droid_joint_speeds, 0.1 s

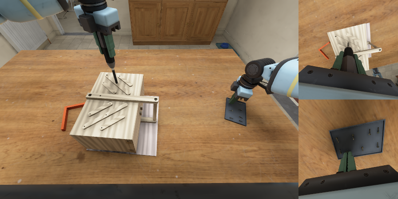R joints 111 50 -106 66 95 -70 -51, 586 -434 28, 0 0 -100, -93 38 0, 2. L joints 130 23 -83 75 -82 104 23, 573 136 317, 0 0 -100, -51 -86 0, 29. Torso joints 402. Base. Camera 191 -1 541, 62 0 -78, -1 -100 0

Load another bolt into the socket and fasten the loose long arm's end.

[0.00, 0.00, 0.00, 0.00, 0.00, 0.00, 0.00, 1.00, 0.00, 0.00, 0.00, 0.00, 0.00, 0.00, 0.00, 1.00, 0.000, 0.000, 0.000, 0.00]
